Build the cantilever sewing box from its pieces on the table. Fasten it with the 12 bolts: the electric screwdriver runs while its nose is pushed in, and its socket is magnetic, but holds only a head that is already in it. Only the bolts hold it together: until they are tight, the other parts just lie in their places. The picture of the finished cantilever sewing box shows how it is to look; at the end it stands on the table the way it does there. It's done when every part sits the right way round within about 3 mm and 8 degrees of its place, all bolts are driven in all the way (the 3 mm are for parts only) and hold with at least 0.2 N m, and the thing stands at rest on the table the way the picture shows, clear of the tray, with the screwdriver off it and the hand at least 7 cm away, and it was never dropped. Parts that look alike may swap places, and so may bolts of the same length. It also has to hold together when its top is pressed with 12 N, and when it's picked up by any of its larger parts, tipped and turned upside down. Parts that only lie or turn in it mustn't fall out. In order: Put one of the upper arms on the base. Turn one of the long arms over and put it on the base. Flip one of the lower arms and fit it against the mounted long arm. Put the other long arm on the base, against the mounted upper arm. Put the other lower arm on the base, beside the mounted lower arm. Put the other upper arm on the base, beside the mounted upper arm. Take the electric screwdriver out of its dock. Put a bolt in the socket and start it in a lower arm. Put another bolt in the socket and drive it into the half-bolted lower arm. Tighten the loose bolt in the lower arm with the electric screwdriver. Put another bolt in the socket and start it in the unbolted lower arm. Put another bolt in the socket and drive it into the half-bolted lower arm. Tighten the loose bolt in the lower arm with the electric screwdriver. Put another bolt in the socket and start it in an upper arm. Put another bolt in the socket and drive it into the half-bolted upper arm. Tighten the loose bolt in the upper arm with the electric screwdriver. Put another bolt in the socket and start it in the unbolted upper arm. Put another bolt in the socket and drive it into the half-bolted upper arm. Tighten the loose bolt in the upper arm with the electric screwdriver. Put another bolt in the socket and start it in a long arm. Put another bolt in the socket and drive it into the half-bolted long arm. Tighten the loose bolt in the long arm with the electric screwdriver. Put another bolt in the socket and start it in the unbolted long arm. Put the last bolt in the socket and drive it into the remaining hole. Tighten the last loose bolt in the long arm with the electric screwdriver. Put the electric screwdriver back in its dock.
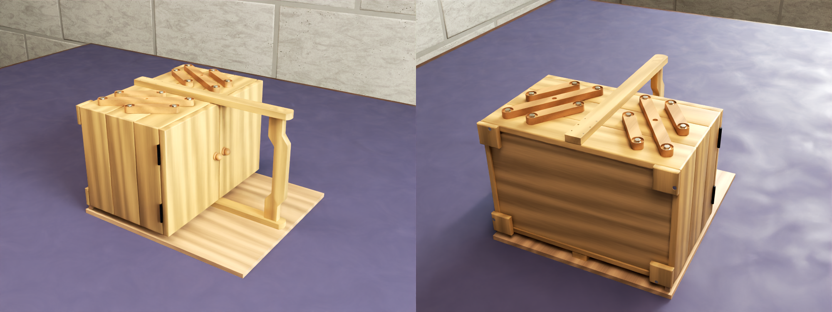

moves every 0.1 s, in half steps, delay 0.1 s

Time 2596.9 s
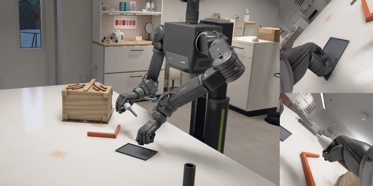C515 R479631650450579465448440439000t513538602i517547604m504528597r489539603l476541592e512626755 L510653598500600500583500555003t514473590i515449592m505464562r492466555l482468550e584563583

R467434534512468536500
R466436537512468536500 L503498503
R466436537512468536500
R466436537510468534500
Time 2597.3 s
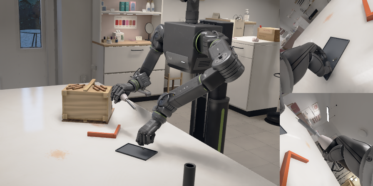C515 R473621655442571460473436428000t513538602i517547604m504528597r489539603l476540591e499619765 L510653598501600500583500555003t514473590i515449592m505464562r492466555l482468550e584563583

R465434536512468536500
R464436537512468536500
R464436537512468536500e426414562
R462436539510468534500
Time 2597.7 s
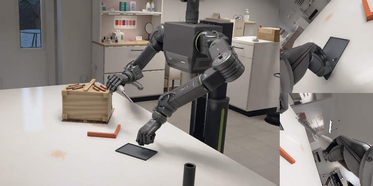C515 R467610661436561453500439421000t513538602i517547604m504528597r489539603l476540591e486608775 L510653598501600500583500555003t514473590i515449592m505464562r492466555l482468550e584563583

R464434537510468534500
R464434537510468534500
R464436537510468534500
R462438539510468534500
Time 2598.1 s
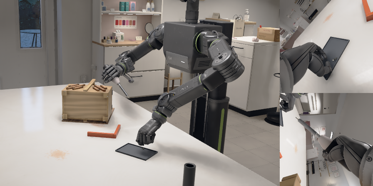C515 R461600666434551444526446420000t513538602i517547604m504528597r489539603l476540591e477592785 L510653598501600500583500555003t514473590i515449592m505464562r492466555l482468550e584563583

R458442540512468536500
R455450543512468536500
R449460545512468536500
R446470551510468534500
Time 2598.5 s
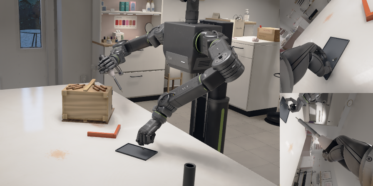C515 R454591672436541435551460424000t513538602i517547604m504528597r489539603l476540591e474575793 L510653598501600500583500555003t514473590i515449592m505464562r492466555l482468550e584563583

R443476554510470534500
R440480556510470534500i500493498
R438482556512468536500
R438484556513468534500e503456511
